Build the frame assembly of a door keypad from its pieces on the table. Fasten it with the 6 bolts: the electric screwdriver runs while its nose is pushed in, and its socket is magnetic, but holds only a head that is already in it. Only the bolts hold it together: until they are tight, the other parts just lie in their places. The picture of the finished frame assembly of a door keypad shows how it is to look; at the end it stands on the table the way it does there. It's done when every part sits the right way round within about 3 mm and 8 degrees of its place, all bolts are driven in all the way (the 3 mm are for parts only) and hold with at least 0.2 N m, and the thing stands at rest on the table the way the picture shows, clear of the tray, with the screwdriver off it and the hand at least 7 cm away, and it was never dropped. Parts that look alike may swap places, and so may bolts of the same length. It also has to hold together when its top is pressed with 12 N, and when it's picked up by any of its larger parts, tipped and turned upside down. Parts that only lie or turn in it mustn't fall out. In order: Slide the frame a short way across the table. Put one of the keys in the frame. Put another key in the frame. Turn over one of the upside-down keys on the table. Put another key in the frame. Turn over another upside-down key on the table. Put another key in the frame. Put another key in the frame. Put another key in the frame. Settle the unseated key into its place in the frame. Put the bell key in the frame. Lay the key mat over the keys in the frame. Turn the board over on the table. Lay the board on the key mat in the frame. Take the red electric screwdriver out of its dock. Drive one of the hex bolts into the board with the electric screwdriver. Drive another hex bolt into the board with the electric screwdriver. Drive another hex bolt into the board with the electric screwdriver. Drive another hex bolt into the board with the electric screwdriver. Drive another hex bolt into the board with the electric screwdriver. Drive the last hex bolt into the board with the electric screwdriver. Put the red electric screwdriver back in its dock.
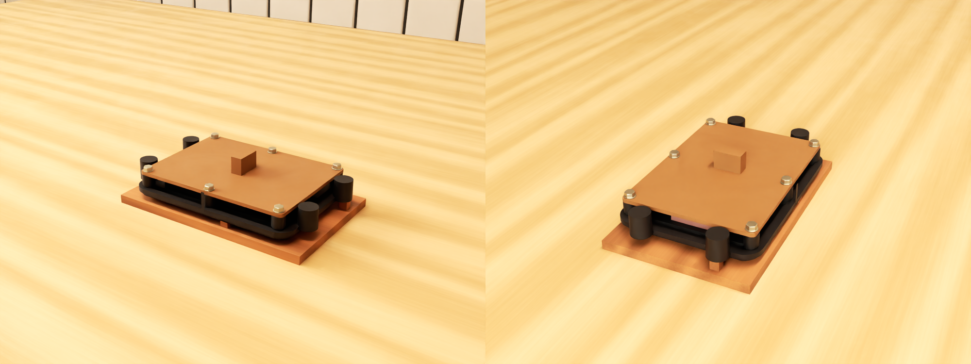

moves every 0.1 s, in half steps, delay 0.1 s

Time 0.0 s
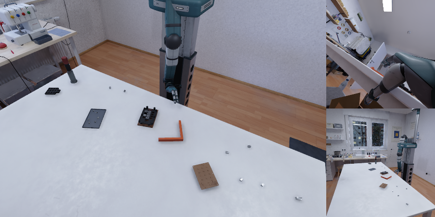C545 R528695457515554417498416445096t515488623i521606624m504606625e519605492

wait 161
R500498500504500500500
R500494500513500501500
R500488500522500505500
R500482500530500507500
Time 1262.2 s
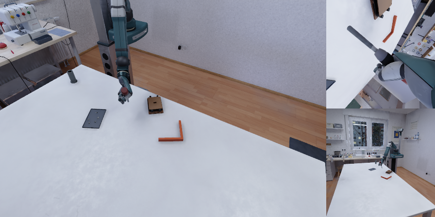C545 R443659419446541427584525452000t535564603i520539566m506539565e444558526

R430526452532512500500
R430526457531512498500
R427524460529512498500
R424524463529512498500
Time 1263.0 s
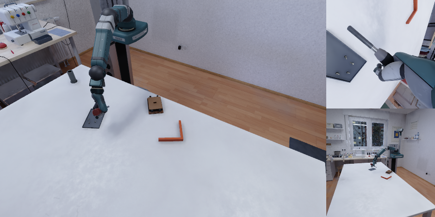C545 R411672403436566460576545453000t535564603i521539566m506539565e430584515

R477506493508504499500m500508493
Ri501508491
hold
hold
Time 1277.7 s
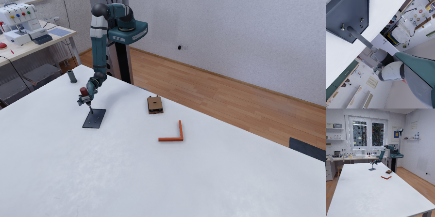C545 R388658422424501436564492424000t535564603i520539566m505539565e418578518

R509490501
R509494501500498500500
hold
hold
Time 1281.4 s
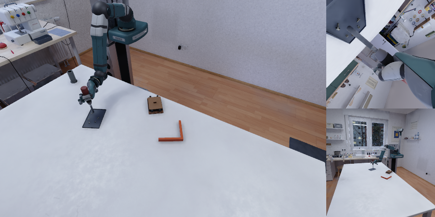C545 R389657422424501435564491424000t535564603i520539566m505539565e419576519

R483508506
R493506505
R501504504
R508502504
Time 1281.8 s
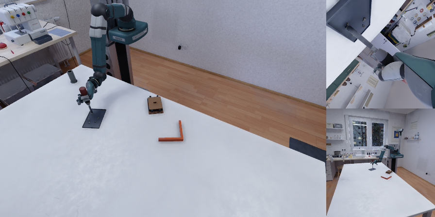C545 R386659423423501436563492423000t535564603i520539566m505539565e417578519

R515500506502498499500
R519500506502498499500
R523498507500496500500m501508492
R526500508499496498500
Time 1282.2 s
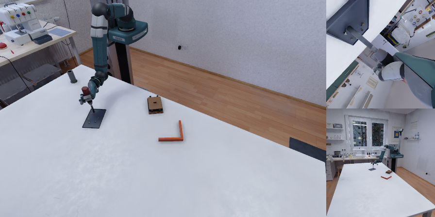C545 R389659424424501435565492424000t535564603i520539566m505539565e419577518

R528502507501496497500
R530500507500496500500
R530498508500496500500m500508493
R529498509502496499500
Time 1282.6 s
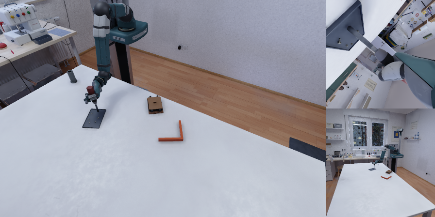C545 R396659426426501433567492426000t535564603i520539566m506539565e421576518

R528496507502496499500
R526496508499496498500
R523496507499496498500
R518498504
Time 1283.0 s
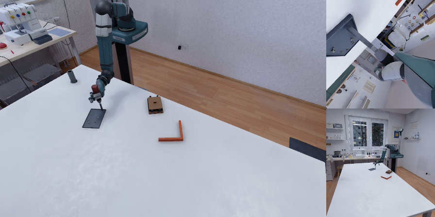C545 R402659428428502430569492428000t535564603i520539566m505539565e424575518

hold
R503498501
R500494500
R501492502
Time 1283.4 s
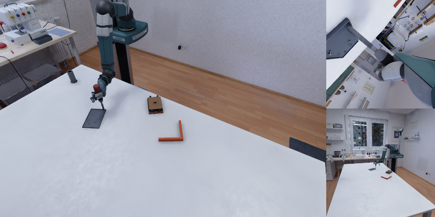C545 R403659428429501430570492429000t535564603i520539566m505539565e425574518

R501490502
R502490499
R506490498500500500500
R508492497500498500500
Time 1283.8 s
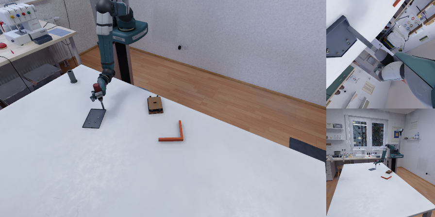C545 R404657428429501429570492429000t535564603i520539566m505539565e425573519

R508494499
R506496500
hold
hold
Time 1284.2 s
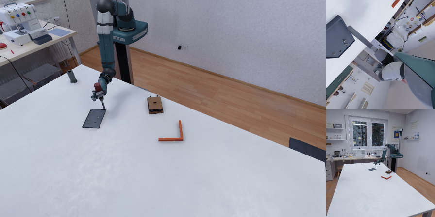C545 R405656428430501429571492430000t535564603i520539566m505539565e426572519

R500500500
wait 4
Rm500509494
hold
hold
hold
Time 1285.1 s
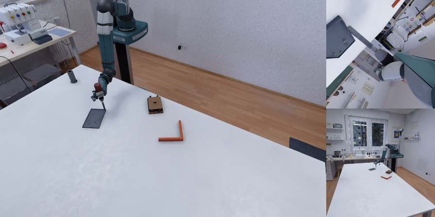C545 R405656428430501429571492430000t535564603i520539566m505539565e426572519

hold
hold
Rm500508493
hold
hold
hold
hold
Rm501508493
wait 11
Rm500508493
hold
hold
hold
hold
hold
Rm500508492
hold
hold
hold
Rm500508493
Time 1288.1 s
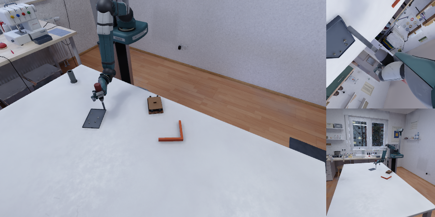C545 R405656428430501429571492430000t535564603i520539566m505539565e426572519

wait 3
R491498499
R470498493502504499500
R454500489501508497500
R444500486499508498500
R445500487500508500500
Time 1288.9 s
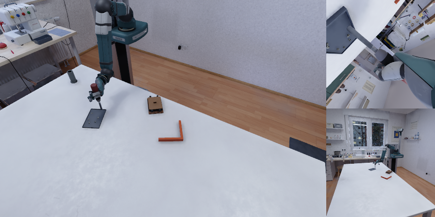C545 R400656426428502431569492428000t535564603i520539566m505539565e423573519

R452500491502508499500
R466500495
R486498496499502498500
hold
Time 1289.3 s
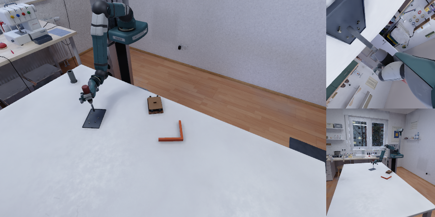C545 R389657424424501435565492424000t535564603i520539566m505539565e419575519

hold
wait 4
Rm501509494
hold
hold
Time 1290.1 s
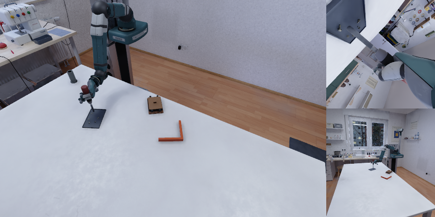C545 R389657424424501435564491424000t535564603i520539566m506539565e419575519

hold
hold
Rm500508493
hold
hold
hold
hold
hold
hold
hold
Ri501509492
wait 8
R493502498
R482506496502502499500m500508492
R480508496502502499500
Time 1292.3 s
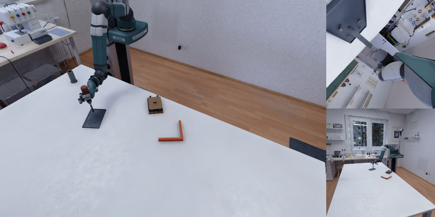C545 R388657423423501436564491424000t535565603i520539566m506539565e419576519

R487508498500502500500
R496508499
R503506501
R510504503501498497500i502508491
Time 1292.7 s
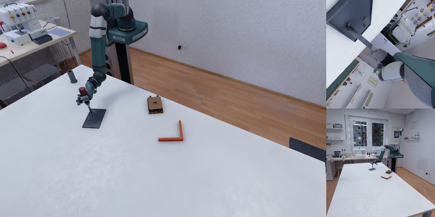C545 R385659423423501437563492423000t535564603i520539566m505539565e417578518

R516500503
R518500504500498500500
R521500505500496500500
R523500505
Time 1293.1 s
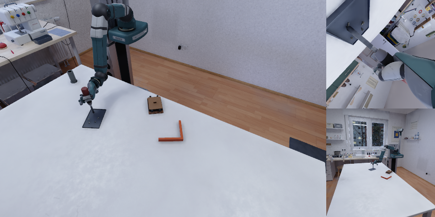C545 R389659424424501435564491424000t535564603i520539566m505539564e418578518

R526500502500496500500
R528500501500496500500
R527500503500496500500m501508493
R527500503500496500500
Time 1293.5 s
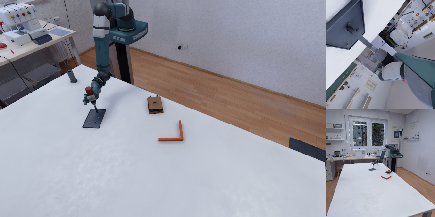C545 R395659424426501433567491426000t535564603i520539566m505539564e421577518

R527498503500496500500i501509492
R518498502
hold
R500496500
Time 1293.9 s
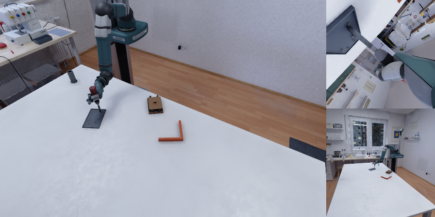C545 R399659425427501431569492428000t535564603i520539566m506539565e423576518

R500494500
R501490502
R501488502m500509494
R502488499
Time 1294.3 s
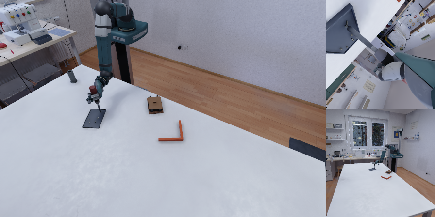C545 R399658425427501431569492428000t535564603i520539566m506539565e423576518

R506490498
R508492497501498497500
R508494497m500508493
R506498498
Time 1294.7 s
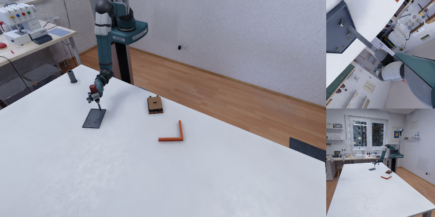C545 R400656424428502431569491428000t535564603i520539566m506539565e424574519

hold
R502500499500500500500
hold
hold
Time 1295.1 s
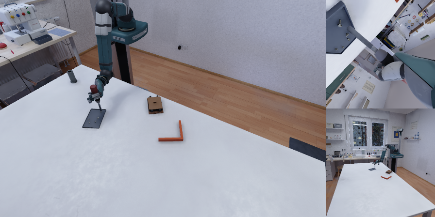C545 R401657424428501430569491428000t535564603i520539566m505539565e424574518

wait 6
Rm500508492
Ri502508491
hold
hold
hold
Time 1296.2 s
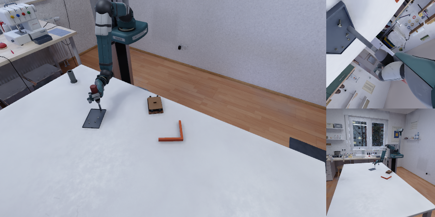C545 R401657424428501430569491428000t535564603i520539566m505539565e424574518

Ri501509491
Rm500508493
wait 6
Ri501509492
hold
hold
Rm501508493
hold
hold
hold
hold
R493502505m500509494
R486508509500502500500
R488512508
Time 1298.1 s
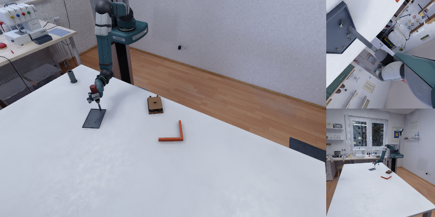C545 R400657425428501431569491428000t535564603i520539566m506539565e424574518

R494510502
R504506505
R512502511
R518502515501498497500
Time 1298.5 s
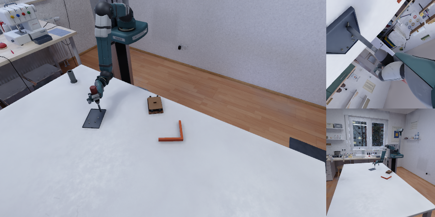C545 R400659426428501431569492428000t535565603i520539566m505539565e423576518

R520500516501498497500
R515498512500498500500m500508493
Ri502508491
R502496499
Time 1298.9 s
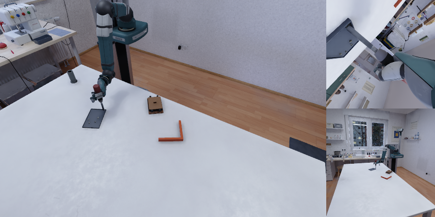C545 R403659429429501430570491429000t535565603i520539566m505539565e425575518

R500494500
R501490502
R501488502
R504488499m501508493
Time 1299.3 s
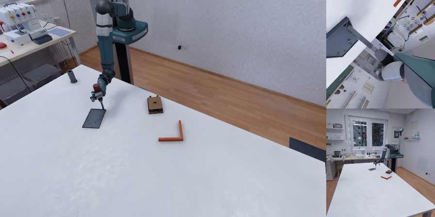C545 R403658429429501430570491429000t535564603i520539566m505539565e425574518

R507490495
R509494495501498497500
R508496497
hold
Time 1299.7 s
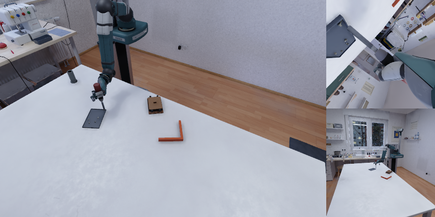C545 R405657428430501429571491430000t535564603i521539566m506539565e426572519

R503498501
R502498499500500500500
hold
Ri501509491
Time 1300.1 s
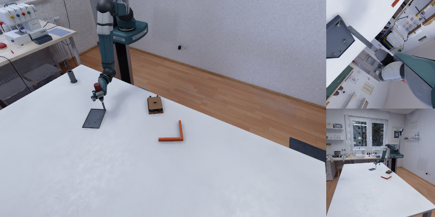C545 R405656428430501429571491430000t535564603i521539566m506539565e426572519

Rm500508492
hold
hold
Rm500508493
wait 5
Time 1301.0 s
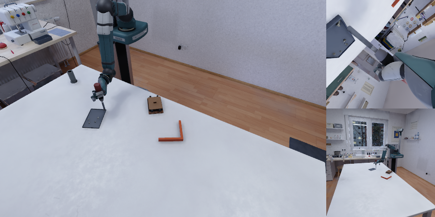C545 R405656428430501429571491430000t535564603i520539566m505539565e426572519

Ri501509492
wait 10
Rm500509494
hold
hold
hold
hold
hold
R499500503m500508493
R493504505
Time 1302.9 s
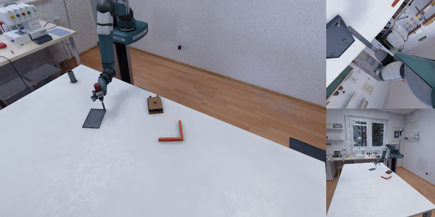C545 R405656428430501429571491430000t535565603i520539566m505540565e426572519

R486510509502502499500
R486510509502502499500
R493510505
R496508499
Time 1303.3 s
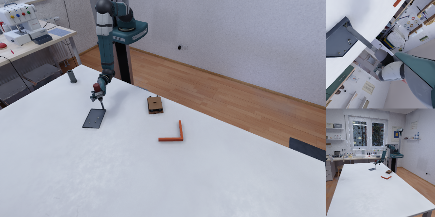C545 R403658429429501430570492429000t535565603i520539566m505539565e425573519

R494504496m501508492
R493502492
R491502486500502500500i502508491
R490500482
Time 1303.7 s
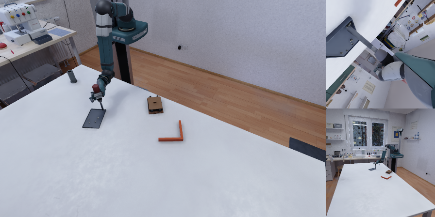C545 R402659428428502430569492428000t535565603i520539566m506539565e424575518

R489500481
R494500487
hold
R500498500
